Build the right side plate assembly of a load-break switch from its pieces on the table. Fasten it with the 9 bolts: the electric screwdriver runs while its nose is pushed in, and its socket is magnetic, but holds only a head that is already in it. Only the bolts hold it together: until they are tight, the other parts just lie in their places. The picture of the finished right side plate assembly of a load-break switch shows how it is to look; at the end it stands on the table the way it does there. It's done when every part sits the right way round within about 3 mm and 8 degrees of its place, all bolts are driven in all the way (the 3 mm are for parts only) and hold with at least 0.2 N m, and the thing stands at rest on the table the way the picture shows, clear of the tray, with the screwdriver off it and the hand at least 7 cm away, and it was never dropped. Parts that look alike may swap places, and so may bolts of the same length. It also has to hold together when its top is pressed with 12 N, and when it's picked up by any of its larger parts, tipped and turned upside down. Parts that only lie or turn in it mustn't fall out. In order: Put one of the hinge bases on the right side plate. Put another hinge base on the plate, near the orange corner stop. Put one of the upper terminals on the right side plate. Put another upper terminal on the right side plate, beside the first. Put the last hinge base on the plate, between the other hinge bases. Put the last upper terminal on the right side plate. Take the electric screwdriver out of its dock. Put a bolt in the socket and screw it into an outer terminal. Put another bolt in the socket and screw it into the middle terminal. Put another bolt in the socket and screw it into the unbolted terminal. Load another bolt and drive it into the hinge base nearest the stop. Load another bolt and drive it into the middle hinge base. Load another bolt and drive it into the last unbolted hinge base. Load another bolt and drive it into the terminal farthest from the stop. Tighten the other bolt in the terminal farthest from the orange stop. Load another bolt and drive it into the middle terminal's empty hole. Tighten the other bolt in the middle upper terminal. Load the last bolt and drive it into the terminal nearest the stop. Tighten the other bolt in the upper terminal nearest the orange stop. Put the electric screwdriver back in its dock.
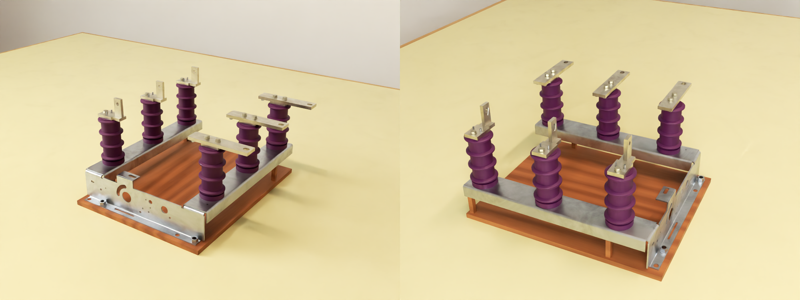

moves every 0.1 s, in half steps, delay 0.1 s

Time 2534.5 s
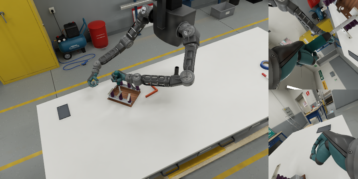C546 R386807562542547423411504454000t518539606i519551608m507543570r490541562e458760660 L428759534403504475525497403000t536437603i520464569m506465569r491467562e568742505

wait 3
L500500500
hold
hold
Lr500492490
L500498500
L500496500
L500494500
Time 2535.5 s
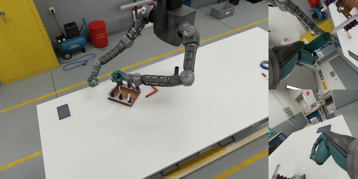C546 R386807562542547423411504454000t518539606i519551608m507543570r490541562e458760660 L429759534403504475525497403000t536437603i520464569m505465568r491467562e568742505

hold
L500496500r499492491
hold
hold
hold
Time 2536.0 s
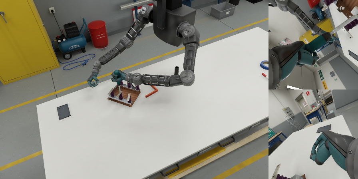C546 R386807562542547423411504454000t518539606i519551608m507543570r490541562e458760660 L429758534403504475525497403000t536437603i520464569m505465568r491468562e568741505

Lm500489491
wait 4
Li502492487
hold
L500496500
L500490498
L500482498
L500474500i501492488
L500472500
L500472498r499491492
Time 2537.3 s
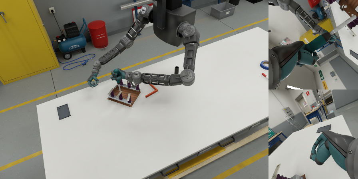C546 R386807562542547423411504454000t518539606i519551608m507543570r490541562e458760660 L429754534403504475525497403000t536437603i520464569m505465568r491468562e568738503

L500476500
L500480500
L500488498
hold
hold
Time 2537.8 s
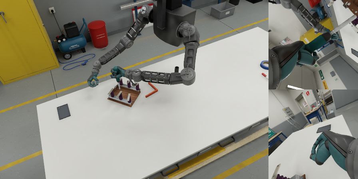C546 R386807562542547423411504454000t518539606i519551608m507543570r490541562e458760660 L429749533403504475525497403000t536437603i520464569m505465568r491467562e567734501

L500500500
hold
hold
hold
hold
Lr500492491
hold
hold
Li501492488
hold
hold
hold
hold
hold
hold
hold
hold
hold
hold
Lr499491492
hold
hold
hold
hold
hold
hold
hold
Lr499492491
hold
Li500492488
Lm500488492
hold
Li501492488
hold
hold
Lm500489491
hold
hold
hold
hold
hold
hold
hold
hold
Li502492488
hold
hold
hold
Li501492488
Lr500491491
hold
hold
hold
hold
hold
hold
hold
hold
hold
hold
Lr499492491
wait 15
Lm499489491
hold
hold
hold
hold
Lm500489491
hold
hold
Li500492488
hold
hold
Li501492488
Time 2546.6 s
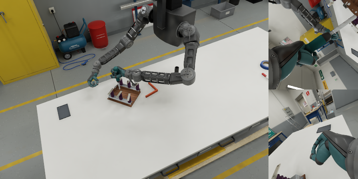C546 R386807562542547423411504454000t518539606i519551608m507543570r490541562e458760660 L429749533403504475525497403000t536437603i520464569m505465568r491467562e567734501

hold
Lm500489491
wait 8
Li502492488
hold
hold
hold
Li501492488
Lr499491492
hold
hold
hold
hold
hold
hold
hold
R499500502
Lr500492491 B500500501
R499500504 B500500502
R499500504500502500500 B500500503
R498500507 B500500503
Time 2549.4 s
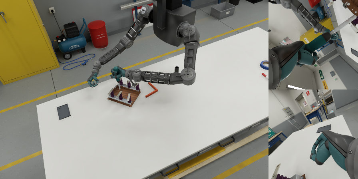C546 R386807563542547423411504454000t518539606i519551608m507543570r490541562e458760661 L429749533403504474525497403000t536437603i520464569m505465568r491467562e568734501

R496500509500502500500 B500499504
R495500512 B500499505
R493500514500502500500 B500500506
R494498516500502500500 B500500507
R494498516500504500500 B500500507
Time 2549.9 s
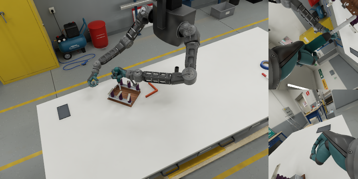C546 R386807563542547423411504454000t518539606i519551608m507543570r490541562e457761661 L431749531404504473527497404000t536437603i520464569m505465568r491467562e570734501

R493500520500504500500 B500499508
R493502522500504500500 B500499509
R491500523500504500500 B500499510
R489500523500504500500 B500500511
R490500525500504500500 Lm501489491 B499500512
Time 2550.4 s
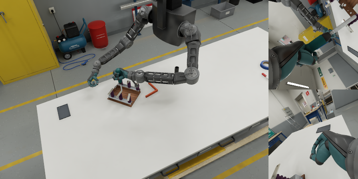C546 R385807563542548423411505455000t518539606i519551608m507543570r490541562e457762663 L434749527405504469530497405000t536437603i520464569m505465568r491467562e574734502

R490500527500506500500 B500499512
R491500531500506500500 Lr499492491 B500499513
R485496531500506500500 B499499513
R489500531500506500500 B500499514
R488502534500506500500 L500500500m499488491 B500499515
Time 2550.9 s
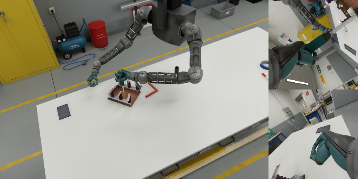C546 R385807563542548423411505455000t518539606i519551608m507543570r490541562e456763665 L439749522406504465535497406000t536437603i520464569m506465568r491468562e580734504

R484498535498506500500 B500499516
R489500538500506500500 B500499517
R487500538500506500500 Lr499491492 B499499517
R485500541500508500500 B499499517
R485500541500508500500 B500498518
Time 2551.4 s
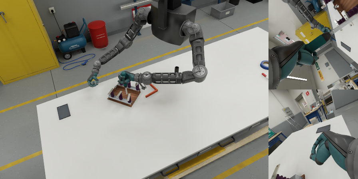C546 R385807563542548423411504455000t518539606i519551608m507543570r490541562e455765667 L446749515409504459541497409000t536437603i520464569m505465569r491467562e587734506

R483500541500508500500 B500498519
R482498544500508500500 B499499520
R486500545500508500500 B499499520
R487502547500508500500e503498536 B500499520
R481500548500508500500 B499499521
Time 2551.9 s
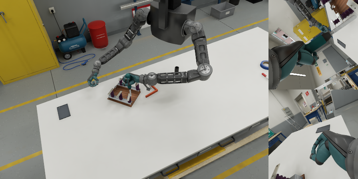C546 R385807563541548422411504455000t518539606i519551608m507543570r490541562e454765669 L454749509412504452547497412000t536437603i520464569m505465569r491467563e596734509

R478498546500508500500 B499498521
R485502549500508498500 B500498522
R481500550498508500500 B499499522
R481500550500510500500 B499499523
R484502551500510500500 Li500492488 B499498523
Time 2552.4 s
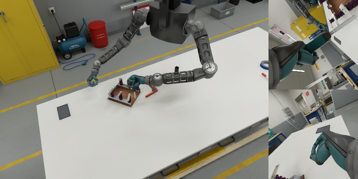C546 R385807564541547422411504455000t518539606i519551608m507543570r490541562e452765671 L464749501416504445555497416000t536437603i520464569m505465569r491467563e605734514

R478498553500510500500 Lm500489491 B499498523
R480498552500508500500 B499498523
R480500554500510500500 Li501492488r500492491 B499499524
R480500554500510500500 B499499524
R480502554500510500500e508494539 B499498525
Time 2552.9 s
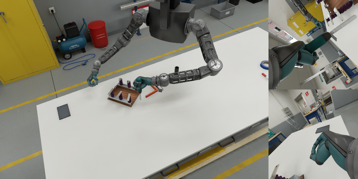C546 R385807564541548422411504456000t518539606i519551608m507543570r490541562e450764673 L476749495422504438562497422000t535437603i519464569m505465569r491467563e615734520

R478500553500510500500 B499498525
R478500555500510500500 B499499525
R481500556500510500500 B499499525
R483500556500510500500 Lr499492491 B499498525
R477500555500510500500 B498498525
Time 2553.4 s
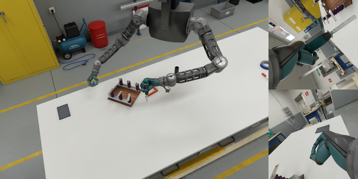C546 R385807564541548422411505456000t518539606i519551608m507543570r490541562e449763675 L489749489428504431569497428000t535437603i520464569m505465569r491467562e625734528

R477500555498510500500 B498499525
R481502556500510500500 B499499525
R481500556500510500500 B499498525
R477496555500510500500e511492534 Li502492488 B499498525
R477500557500510500500 B498499525
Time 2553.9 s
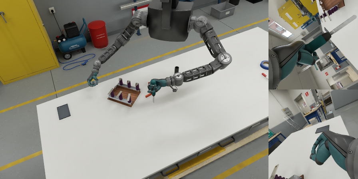C546 R384807564541548422410504456000t518539606i519551608m507543570r490541562e448762675 L502749485435504424576497435000t535437603i520464569m505465569r491467562e634734536

R479502557500510500500 B498499525
R483502556500510498500 B499498525
R478498553500510500500 Li501492488 B499499525
R476498553500510500500 B498499525
R483502556500510500500e515494527 B498499525
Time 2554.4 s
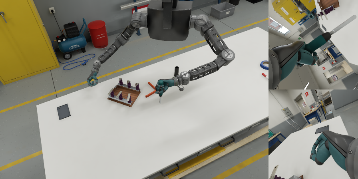C546 R384807565541548422410504456000t518539606i519551608m507543570r490541562e448761674 L516749482442504418582497442000t536437603i520464569m506465569r491467562e643734545

R480500554500510500500 B499499525
R478500553500510500500 B499499524
R477500549498510500500 B498499523
R480502554500510500500 B498499523
R480500552500508500500 B499499523
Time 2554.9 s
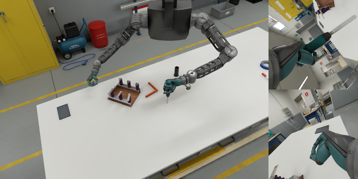C546 R384807565540548422410504456000t518539606i519551608m507543570r490541562e449760673 L530749480450504413587497450000t536437603i520464569m506465569r491467562e650734555

R479498548500508500500 B499499523
R478498546500510500500e514492525 B498499523
R481502550500510500500 B498499522
R481502550500508500500 B499499522
R480500546500508500500 B499499521
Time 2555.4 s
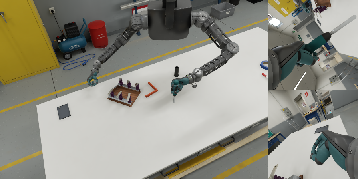C546 R384807566540548422410504456000t518539606i519551608m507543570r490541562e450759671 L544749480458504409591497458000t536437603i520464569m506465569r491467562e657734565

R482498544500508500500 B499500521
R484500545500508500500 B498500520
R484502545500508500500 B498499520
R481500542500508500500 B499499519
R481498540500508500500e511494518 B499499519
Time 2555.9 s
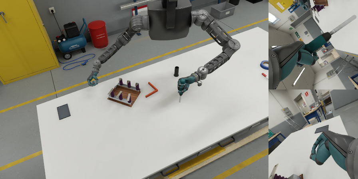C546 R384807566540548422410504456000t518539606i519551608m507543570r490541562e452758669 L556749481465504406594497465000t536437603i520464569m506465568r491467562e662734575

R485500539500508500500 B499499518
R485500539500506500500 B499500517
R484500537500506500500 B499500517
R486500534500506500500 B499499516
R485500532500506500500 B499500515
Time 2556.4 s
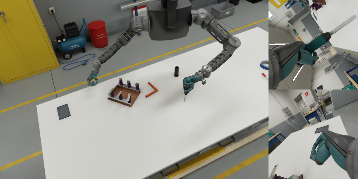C546 R384807565541548422410504456000t518539606i519551608m507543570r490541562e453757667 L566749482471504404596497471000t536437603i520464569m506465568r491467562e665734583

R485500532500506500500 B499500515
R491502531500506500500 B499499515
R486498528500506500500 B499500514
R486498528500506500500 B499500512
R490502527e507494511 B499499511
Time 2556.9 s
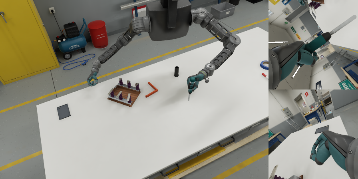C546 R384807565540548422410504456000t518539606i519551608m507543570r490541562e454757665 L574749484477504403597497477000t536437603i520464569m506465569r491467562e668734590

R489500523500504500500 B499500511
R489498521500504500500 B499500511
R495502522500504500500 B500500510
R490500519500504500500 B500500509
R492500516500504500500 B500500508
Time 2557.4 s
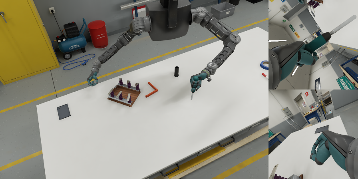C546 R384807566540548422410504456000t518539606i519551608m507543570r490541562e455756664 L580749485481504402598497481000t536437603i520464569m506465569r491467562e670734596

R491500515 B499500507
R496500516500502500500 B499500506
R495500512 B499500506
R496500509500502500500 B500500505
R496500507 B500500504
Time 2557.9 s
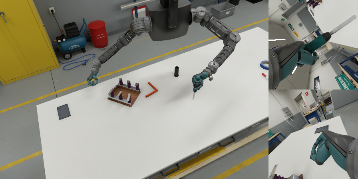C546 R384807566541548422410504456000t518539606i519551608m507543570r490541562e455756663 L584749487483504402598497483000t536437603i520464569m506465569r491467562e671734599

R498500507500502500500 Li500492488 B500500503
R499500504 B500500502
R499500502
Li501492488r500491492 B500500501
hold
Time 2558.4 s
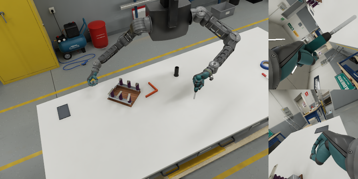C546 R384807566540548422410504456000t518539606i519551608m507543570r490541562e456756663 L585749487484504401599497484000t535437603i519464569m505465569r491467562e671734600

hold
hold
hold
hold
hold
Lr499492491
hold
hold
hold
hold
hold
Li502492488
hold
hold
hold
hold
Li501492488
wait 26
R499500494500500502500t500498503i499502503r500500501 L500492500
R496500483501498504500t500482516i496520516m499500502r500500502 L500480500
R489498464504496507500t498458519i494545518r500500503 L500462498
R480498445505496511500t497455512i497549509m500500502r500500503 L501440498
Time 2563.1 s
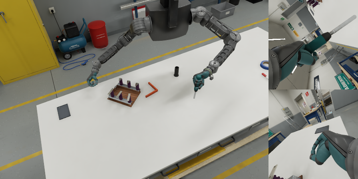C546 R383807564540549423411503455000t518535612i518556614m507543570r490541563e455756662 L585748487484504401599497484000t536437603i520464569m506465569r491467562e672732600

R472496427506496515500t499470502m500500502 L500420500
R466492414509494518500t499485498i502513497m500500503 L500406500i500492488m499489491
R459486409511496520500 L500398500
R454480413513500519500e432468449 L500396498
R449474418513504519500 L500402500
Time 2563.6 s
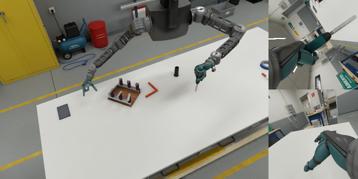C546 R375806544536560429413494451070t515489623i515605624m506543574r490541566e442755649 L585726487484504401599497484000t536437603i519464569m505465568r491467562e677713597

R444468423513506519500 L502414500i501492488
R442462430512508516500e428436450 L502434500
R438458439512512514500 L501454498
R433452446514514513500e435416446 L500474498
R433446453515516511500e451432444
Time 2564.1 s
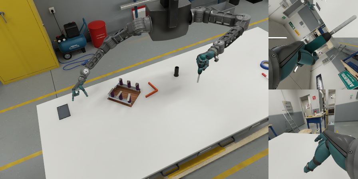C546 R359797525522572435412486455072t515488623i515606624m506543575r490541566e423740635 L586705487484504401599497484000t535437603i519464569m505465568r491467562e678694596

R429442462515520509500 Lm500488491
R426440475514524505500
R425436488515526502500
R427434497516528498500 Li502492488
R430434509516530496500
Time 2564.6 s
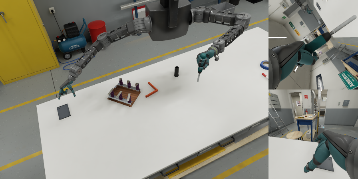C546 R339781516506582443406485470072t515488623i515606624m506543575r490541566e414727621 L586704487484504401599497484000t535437603i519464569m505465569r491467562e678693596

R435436522517532492500
R443442535516532488500 Lm500489491
R451446543515530486500
R461454549515528486500
R470462546513524486500
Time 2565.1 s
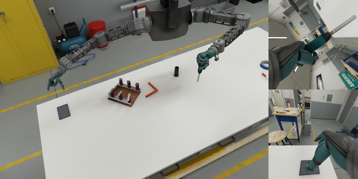C546 R322765524499589455400497496072t515488623i516606624m506543575r490541566e411717612 L586704487484504401599497484000t536437603i520464569m505465569r491467562e678693596

R479474538509518487500 L500498500
R488484526506512490500
R496492516505508495500
Li501492488
hold
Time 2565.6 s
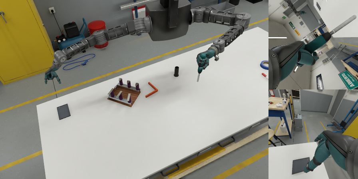C546 R317758533502592462401507512072t515488623i516606624m506543575r490541566e411713608 L586704487484504401599497484000t536437603i520464569m505465569r491467562e678693596

R500500500
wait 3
Lm501488491
hold
L500500500
R500504498 L500504500
R500510498 L500510500
R500520500e499516502 L500518500m499489491
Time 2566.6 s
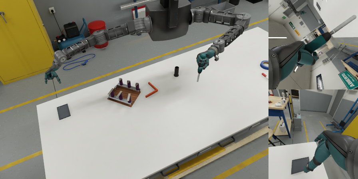C546 R317759534502593462401507512072t515488623i516606624m506543575r490541566e411713608 L586705487484504401599497484000t536437603i520464569m506465569r491467562e678693596

R500528500e499530502 L500528500
R500536500e500542500 L500538500
R500542498e500546500 L500540500
R500552500e500552502 L500550500
R500560500e500560502 L502558500
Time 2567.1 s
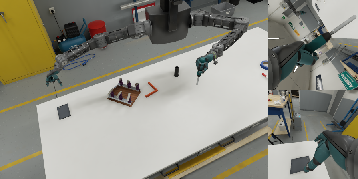C546 R317767533502593462401507512072t515488623i516606624m506543575r490541566e411721608 L585713487484504401599497484000t536437603i520464569m505465569r491467562e678702596

R500564500e498566500 L502562500
R500568498e499570502 L500566498
R500570498e497574503 L500570500
R500574498e493578506 L500574500
R500576500e492580508 L500574500
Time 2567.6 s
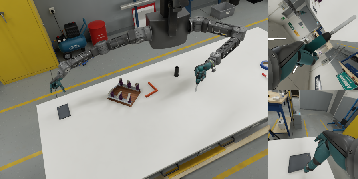C546 R317785533501592462401506512072t515488623i516606624m506543575r490541566e412738607 L586731487484504401599497484000t536437603i520464569m505465569r491467562e678719596

R500574498e488582511 L500572500e498580500
R498572499e484582512 L500572500
R498570499e481582515 L500572500
R498568499e479582515 L500568500e500572500
R497562497501500498500e476580518 L500560500
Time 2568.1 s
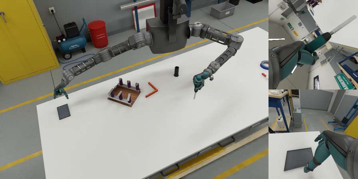C546 R317806534501592461401506512072t515488623i516606624m506543575r490541566e414757606 L586752487484505401599497484000t536437603i520464569m505465569r491467562e678740596

R497554495e474574519 L500556500e501558498
R497548497e472570521 L498546499
R497542497e470564522 L498540500
R495534497e470556522 L500530500
R497524497e472546519 L500524500
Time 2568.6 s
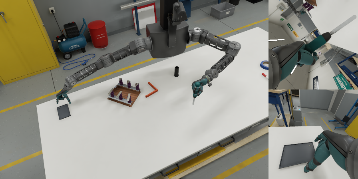C546 R318821534501592461401506512072t515488623i516606624m506543575r490541566e414771606 L585766487484504401599497484000t536437603i520464569m505465569r491467562e677755596

R497514497e474534519 L500514500
Re475522516 L500504500i500492488e501502498
Re479514515 Le501494498
Re484508510 Le500492500
Re489506507
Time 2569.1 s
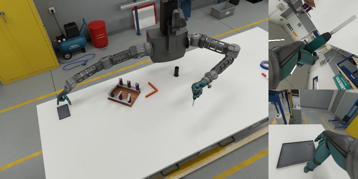C546 R317824534501592462401506512072t515488623i516606624m506543575r490541566e412777608 L586770487484504401599497484000t536437603i519464569m505465569r491467562e678759596

Le498492500
Li501492488
hold
hold
Lr500491492
